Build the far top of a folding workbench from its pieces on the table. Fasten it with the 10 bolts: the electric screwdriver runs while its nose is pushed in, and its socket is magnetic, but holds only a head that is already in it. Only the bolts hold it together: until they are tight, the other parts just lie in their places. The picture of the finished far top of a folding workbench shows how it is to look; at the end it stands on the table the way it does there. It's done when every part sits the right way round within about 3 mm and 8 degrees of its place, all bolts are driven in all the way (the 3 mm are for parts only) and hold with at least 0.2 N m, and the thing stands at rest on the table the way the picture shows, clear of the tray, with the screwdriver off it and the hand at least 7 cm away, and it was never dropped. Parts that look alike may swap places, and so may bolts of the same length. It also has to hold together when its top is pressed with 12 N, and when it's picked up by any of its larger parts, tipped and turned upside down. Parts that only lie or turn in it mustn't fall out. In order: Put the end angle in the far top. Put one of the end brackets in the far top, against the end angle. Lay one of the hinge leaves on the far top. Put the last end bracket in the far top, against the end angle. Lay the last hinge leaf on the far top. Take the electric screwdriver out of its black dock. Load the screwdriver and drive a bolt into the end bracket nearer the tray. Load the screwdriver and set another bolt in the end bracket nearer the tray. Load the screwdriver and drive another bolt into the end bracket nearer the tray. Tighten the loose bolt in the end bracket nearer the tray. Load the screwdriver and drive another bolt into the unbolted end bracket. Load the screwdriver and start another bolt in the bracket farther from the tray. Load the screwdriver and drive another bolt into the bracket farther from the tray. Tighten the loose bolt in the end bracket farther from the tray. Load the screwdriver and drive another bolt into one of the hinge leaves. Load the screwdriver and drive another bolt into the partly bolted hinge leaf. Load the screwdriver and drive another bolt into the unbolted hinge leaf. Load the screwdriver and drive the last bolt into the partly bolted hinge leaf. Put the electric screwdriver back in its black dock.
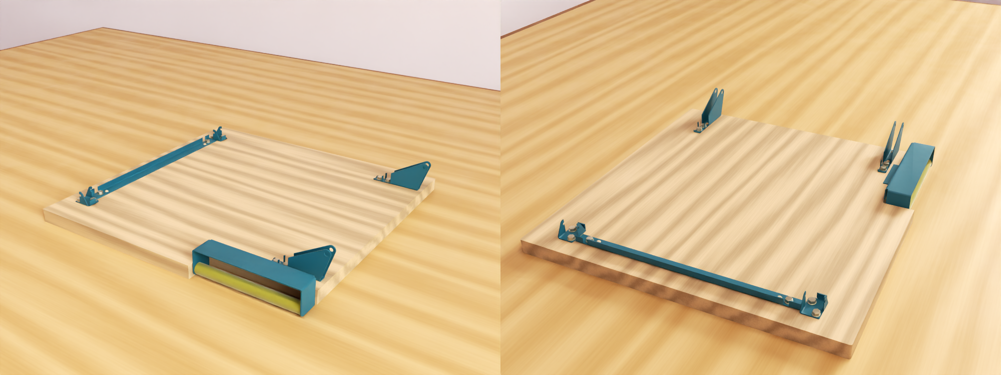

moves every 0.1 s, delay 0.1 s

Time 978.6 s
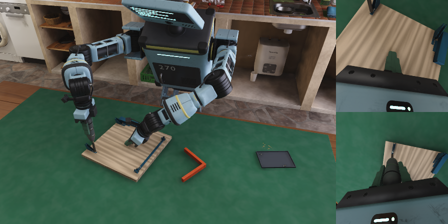C538 R412688461497600500510500600035e394637535 L447719473435574518528500596000e548644482

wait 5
R499500499
hold
R500500500
R500500500500500501500
R499500500
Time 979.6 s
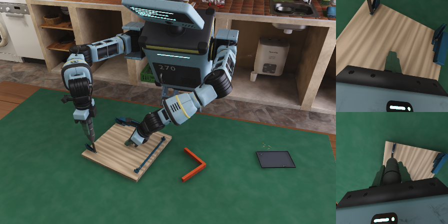C538 R412688461497600500510500600035e394637535 L447719473435574518528500596000e548644482

R499500499
hold
R500500499
R501501500
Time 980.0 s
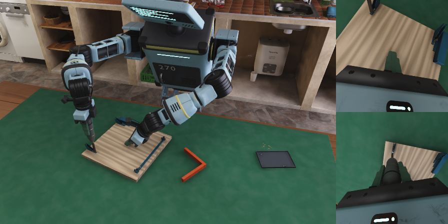C538 R412688461498600501510499600035e394638535 L447719473435574518528501596000e548644482

hold
R500500501
R499500501
R499501500
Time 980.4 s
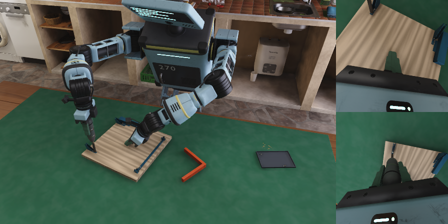C538 R412689461497600500510500600035e394638535 L447719473435574518528501596000e548644482

hold
hold
R499500499
hold
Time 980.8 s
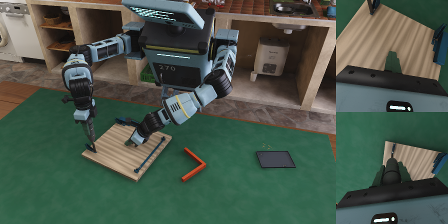C538 R412689461497600500510500600035e394638535 L447719473435574518528501596000e548644482

hold
hold
hold
Re500514499
hold
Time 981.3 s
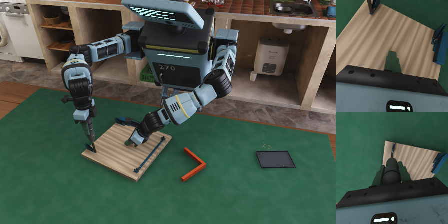C538 R412689461497600501510500600035e394638535 L447719473435574518528501596000e548644482

hold
hold
R500502500
R500503500
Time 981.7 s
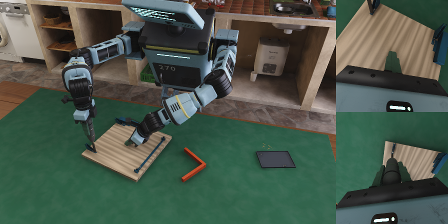C538 R412689461497600501510500600035e394641535 L447719473435574518527501596000e548644482

R499504500
hold
R499504500
hold
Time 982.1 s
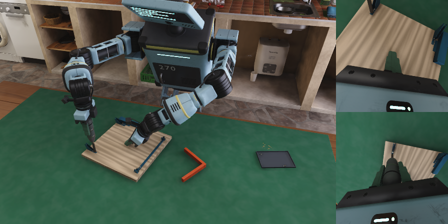C538 R412689461497600500510500600035e394641535 L447719473435574518527501596000e548644482

R499504499
R499505499
hold
hold
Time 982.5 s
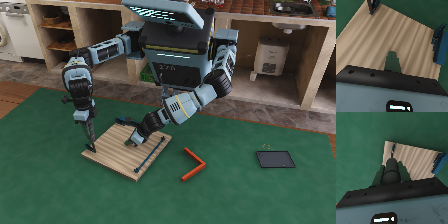C538 R412689461497600501510500600035e394642535 L447719473435574518527501596000e548644482

hold
hold
R499505500
hold
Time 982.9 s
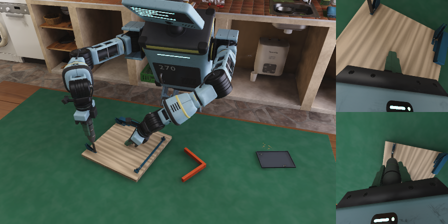C538 R412689461497600501510500600035e394642535 L447719473435574518527501596000e548644482

hold
hold
hold
R499505499
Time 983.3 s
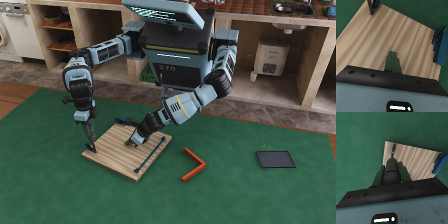C538 R412690461497600500510500600035e394642535 L447719473435574518527501596000e548644482

hold
hold
hold
R499505500
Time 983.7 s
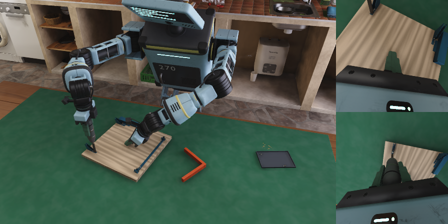C538 R412690461497600501510500600035e394642535 L447719473435574518527501596000e548644482

hold
hold
hold
hold
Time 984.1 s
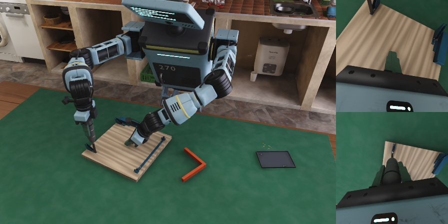C538 R412690461497600500510500600035e394642535 L447719473435574518527501596000e548644482

R499505499
hold
hold
R499505500
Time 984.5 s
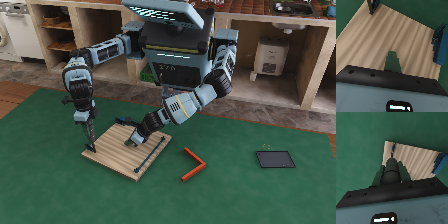C538 R412690461497600501510500600035e394642535 L447719473435574518527501596000e548644482

hold
hold
hold
hold
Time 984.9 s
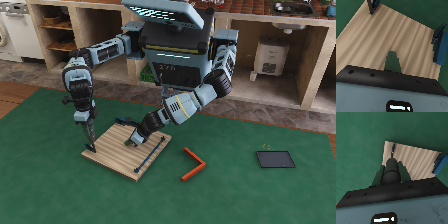C538 R412690461497600500510500600035e394642535 L447719473435574518527501596000e548644482

Re501517499
hold
hold
hold
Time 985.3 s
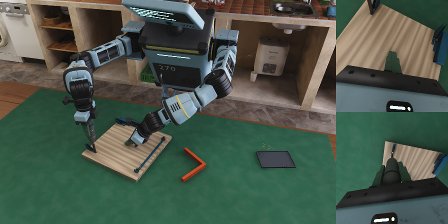C538 R412690461497600500510500600035e394646534 L447719473435574518527501596000e548644482

R499503499
R499502499
R499498499
R499493499
